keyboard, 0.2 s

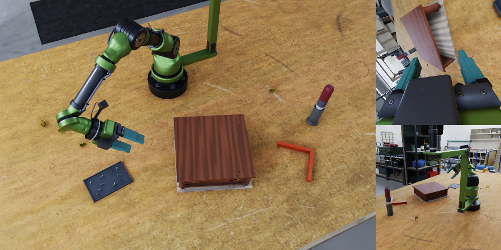R -168 937 593, 79 61 2, -61 79 9, 76. Camera 1097, 1 81 58, 100 -1 0

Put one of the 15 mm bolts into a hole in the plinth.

> a31 f10 s17 i4 e3 j14 z17
